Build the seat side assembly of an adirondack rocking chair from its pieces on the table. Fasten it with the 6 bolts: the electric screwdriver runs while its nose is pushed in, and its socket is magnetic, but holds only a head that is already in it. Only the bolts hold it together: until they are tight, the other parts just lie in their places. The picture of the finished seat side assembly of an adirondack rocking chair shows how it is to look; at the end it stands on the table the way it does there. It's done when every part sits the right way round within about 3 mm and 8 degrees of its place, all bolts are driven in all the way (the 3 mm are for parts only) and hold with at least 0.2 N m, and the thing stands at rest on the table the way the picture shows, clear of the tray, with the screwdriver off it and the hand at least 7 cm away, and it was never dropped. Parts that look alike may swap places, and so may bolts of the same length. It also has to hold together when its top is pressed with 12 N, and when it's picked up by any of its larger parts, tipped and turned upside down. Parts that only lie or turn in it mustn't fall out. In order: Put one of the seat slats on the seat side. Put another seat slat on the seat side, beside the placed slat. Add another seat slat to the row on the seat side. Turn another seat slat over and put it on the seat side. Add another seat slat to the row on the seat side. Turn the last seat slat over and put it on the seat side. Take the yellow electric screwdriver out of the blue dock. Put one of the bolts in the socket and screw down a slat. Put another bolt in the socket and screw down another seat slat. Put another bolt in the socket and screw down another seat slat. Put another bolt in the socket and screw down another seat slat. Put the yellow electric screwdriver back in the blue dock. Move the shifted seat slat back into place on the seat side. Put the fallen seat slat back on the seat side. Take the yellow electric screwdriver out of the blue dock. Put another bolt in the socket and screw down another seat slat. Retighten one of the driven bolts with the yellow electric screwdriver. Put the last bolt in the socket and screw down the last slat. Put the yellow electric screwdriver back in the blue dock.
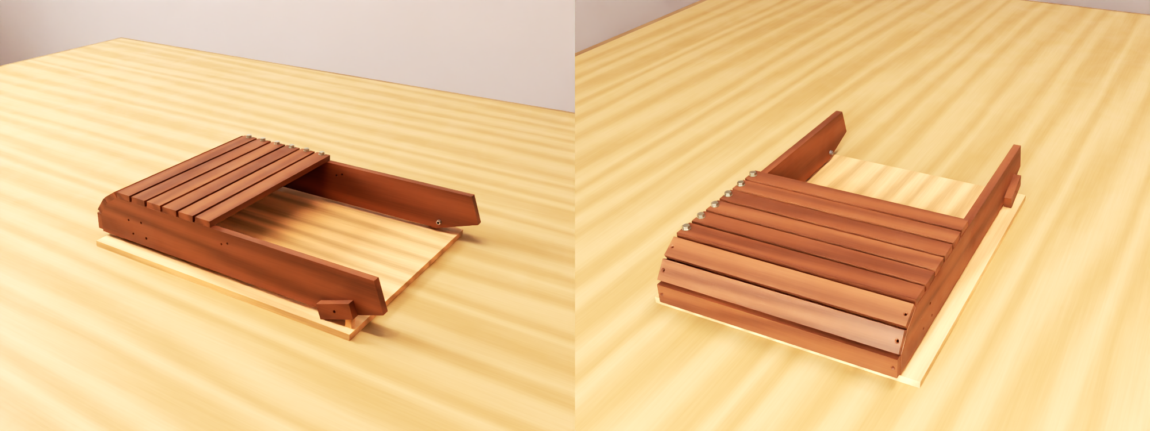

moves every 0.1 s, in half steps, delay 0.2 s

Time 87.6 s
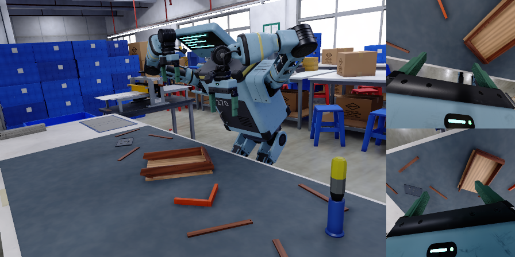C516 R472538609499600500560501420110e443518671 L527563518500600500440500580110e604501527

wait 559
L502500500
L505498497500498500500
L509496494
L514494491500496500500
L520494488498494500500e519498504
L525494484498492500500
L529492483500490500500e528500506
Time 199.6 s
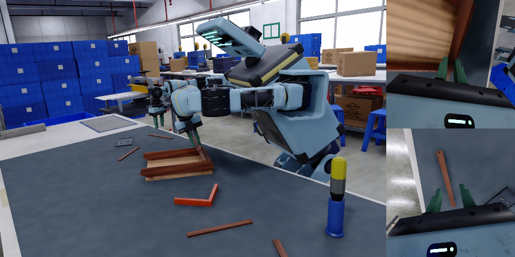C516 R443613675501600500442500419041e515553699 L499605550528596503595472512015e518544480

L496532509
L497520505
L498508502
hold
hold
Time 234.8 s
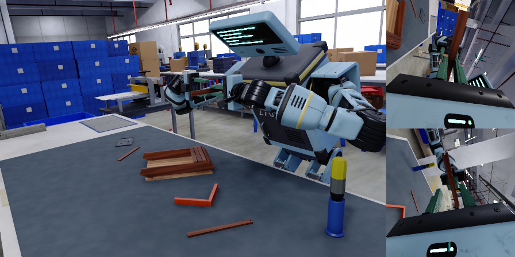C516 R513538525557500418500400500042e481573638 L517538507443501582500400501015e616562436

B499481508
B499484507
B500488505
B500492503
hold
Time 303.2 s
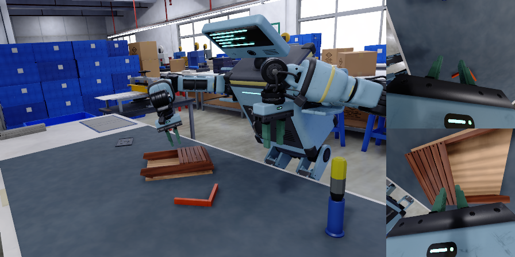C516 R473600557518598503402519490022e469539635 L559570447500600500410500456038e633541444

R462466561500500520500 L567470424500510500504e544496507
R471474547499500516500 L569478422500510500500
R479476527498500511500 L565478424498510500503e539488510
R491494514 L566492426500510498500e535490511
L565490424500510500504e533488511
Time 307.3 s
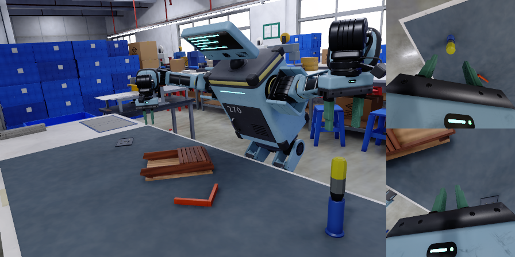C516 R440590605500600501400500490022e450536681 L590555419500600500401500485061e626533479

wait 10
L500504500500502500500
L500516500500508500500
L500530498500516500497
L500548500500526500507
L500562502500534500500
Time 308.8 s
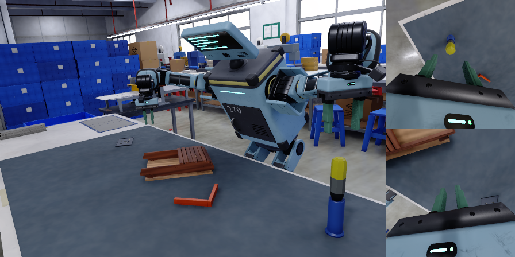C516 R440590605500600501400500490022e450536681 L590558419501600500401501489061e626533479

L502570502500534500500
L502568502500528502500
L498566500500520502500
L498566500500512500503
L500566500500506500500
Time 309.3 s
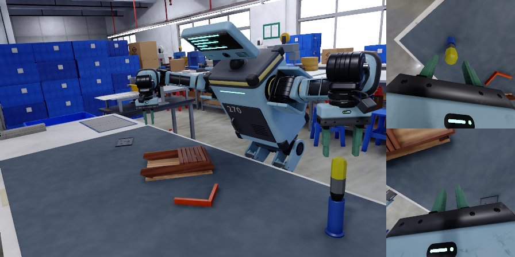C516 R440590605500600501400500490022e450536681 L590577419500600500402500518058e633542479

L502562502500502500495
L502550500
L500534500
L498518500
L498508500
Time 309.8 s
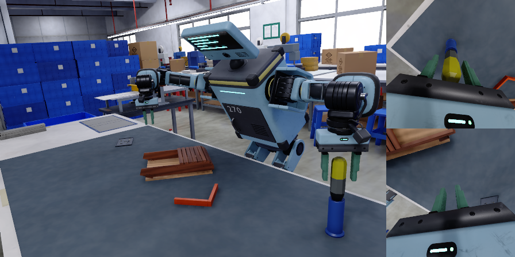C516 R440590605500600501400500490022e450536681 L590591419501600500402501521056e636546480

L500504500
L500504500
hold
hold
L500500500500500500460
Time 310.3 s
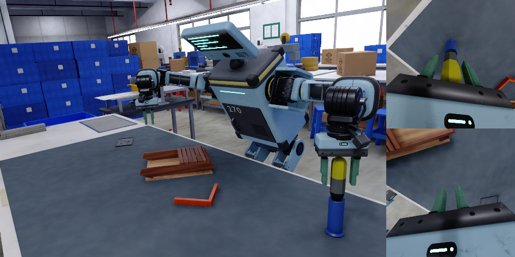C516 R440590605500600501400500490022e450536681 L590593419500600500402500521056e636547480

L500500500500500500460
L500500500500500500460
L500500500500500500467
hold
hold
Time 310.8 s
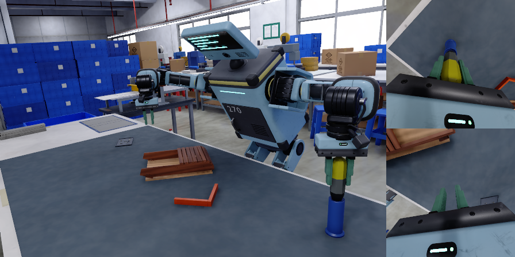C516 R440590605500600501400500490022e450536681 L590593419500600500402500521033e636547480

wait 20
R498500502 L502498500
R494504510500496500500 L500484500
R486506521500490500503 L500466500
R472510541500482500500 L500436502e494478499
R459514556500474500495 L500412502
R449522568500468500500 L500404502
R446528579500464500500 L500410500
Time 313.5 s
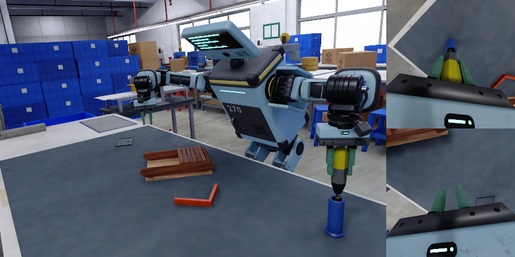C516 R435591611500600501402500480025e451538685 L590583419500600500402500521033e635545480

R444524582500464500500 L496408499
R446522579500464500500 L490414502e469460497
R446524579500464500500 L471434525500506500500
R444524580500464500497 L452456551500510500500
R444524580500464502500 L438478571500514500500e509496504
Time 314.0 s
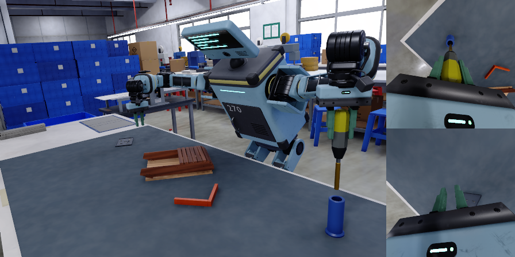C516 R419599634501600501416501446020e457544701 L588558421501600500402501522033e628535479

R446526579500464502500 L433494578500514500500
R447526577500464500500 L425498580500514502500
R446528579500464500500 L421498579502516502500e485492499
R441526578500464502500 L420496577502516500500
R441528578500464502503 L425496578500514500500
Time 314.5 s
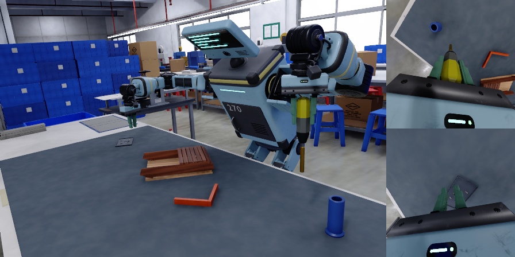C516 R404606656501600500439501421017e461548707 L569556441500600500406500535033e627533479

R449532568500468500500 L425496578500516502500
R461538556500474500497 L427498577502516502500e465480497
R476534530500486502500e494500493 L424496576502514500500
R490528512 L424496576500514500500
R498514500 L427496577500516500500
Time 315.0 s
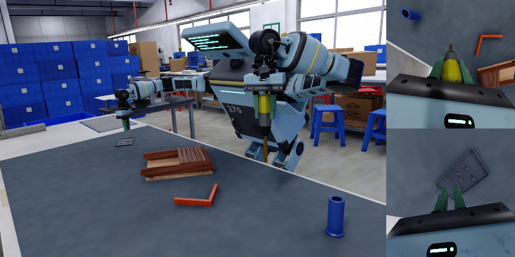C516 R392614672501600500460501408015e461550707 L550555460500600500412500547033e620530478

L429498577502516502500
L427494579500514502500
L430494583500514500500e437474510
L432496580500516500500
L431496576500516500500
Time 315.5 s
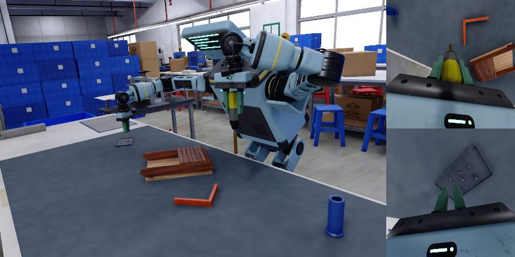C516 R392617672500600500460500408015e460550706 L530554481500600499419501559033e605524478

L427498579502514502500e427476520
L426498582500514502500
L432498580500514500500
L440496572500514500500
L456498551500510500500e452486525
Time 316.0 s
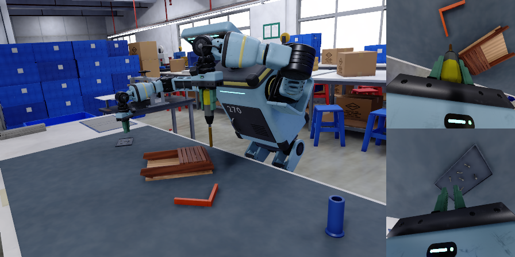C516 R392617672500600500460500408015e460551706 L511554503500600499429501570033e585518483

L472496533500506502500
L487496515
hold
hold
hold
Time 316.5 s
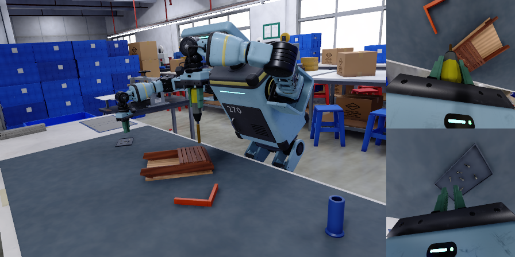C516 R392617672500600500460500408015e460551706 L502554513500600500433500575033e573515488

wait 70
R500502500
R500512500500502500500
R500528500500504500500
R502538502500506500500
R502542502500506500500
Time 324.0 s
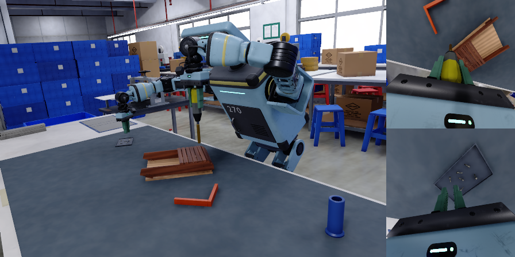C516 R392618672500600500459500409015e460551706 L502554513500600500433500575033e573515488

R502536502500504500500e496502493
R500528500500502500500 Le500498500
R498518498e495500495
R500512500
R498498498
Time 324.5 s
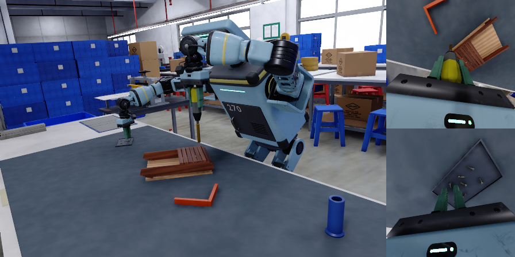C516 R392627672500600500456500410015e459553705 L502553513499600500433500575033e573514488

R500504502
R500504500
R502504500 L500498500
hold
hold
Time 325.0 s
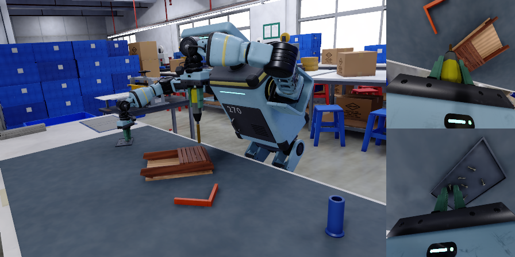C516 R392629672500600500456500410015e459553704 L502554513500600500433500575033e573515488

R500500502500500500497
hold
R500500500
R500500500500500500497
hold
R500500500500500500497
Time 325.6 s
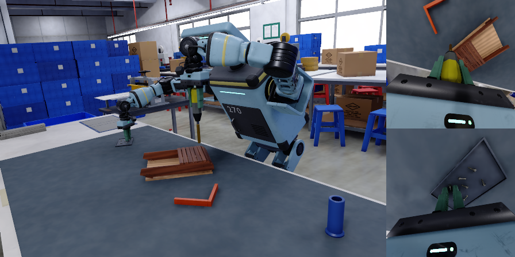C516 R392629672500600500456500410012e459553704 L502554513500600500433500575033e573515488

hold
R500500500500500500497
hold
hold
R500500500500500500507
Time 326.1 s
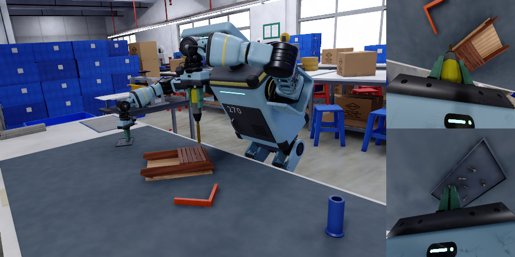C516 R392629672500600500456500410002e459553704 L502554513500600500433500575033e573515488

hold
hold
hold
hold
R500500500500500500507
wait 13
R500498500
R500486500
R502470498
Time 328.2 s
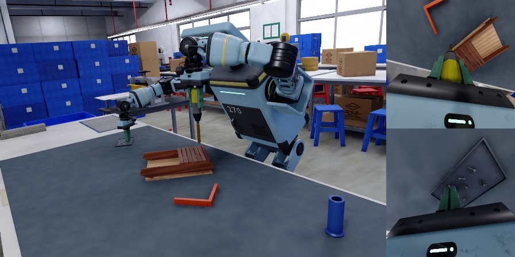C516 R392629672500600500456500410002e459553704 L502554513500600500433500575033e573515488

R506450490
R514440479500502498500
R530454450497504497500
R547478426495506495500
R559490412494506493500
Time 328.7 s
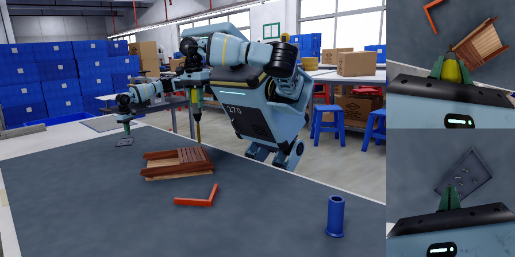C516 R394618669501600500455500411002e460551706 L502554513500600500433500575033e573515488

R562494407494508493500
R561494405492508493500e490492484
R561494405492506493500
R562496409492506493500
R562500411494506493500
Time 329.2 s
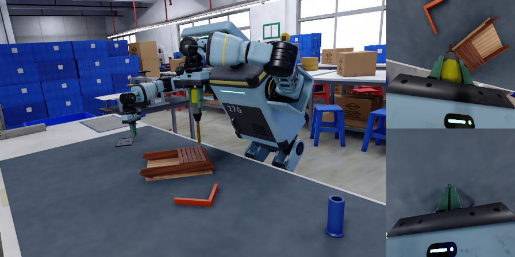C516 R412615641506600494449498414002e458549703 L502553513500600500433500575033e573514488

R560496409492506493500e480492465
R558496408492506492500
R558494410490508490500
R562492411489508488500
R562490411486506485500e483498461
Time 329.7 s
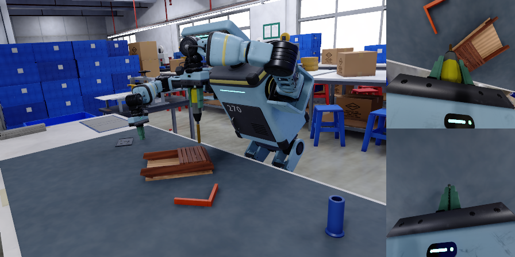C516 R427614619512599488444496417002e454548696 L502554513500600500433500575033e573514488

R562490411484506483500
R562490411482506481500
R562488411479506480500
R564488406476506476500e487510460
R564490406476506475500
